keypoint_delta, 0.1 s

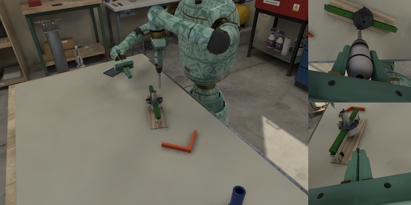R -175 660 1225, 42 35 -84, -90 0 -45, 2. L -2 488 1040, 1 100 1, -21 -1 98, 36. Base. Camera 779, -3 57 82, 100 5 0

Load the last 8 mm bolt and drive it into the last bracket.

R500500500496499499505499503 L500523500508500466494499535 B500500500
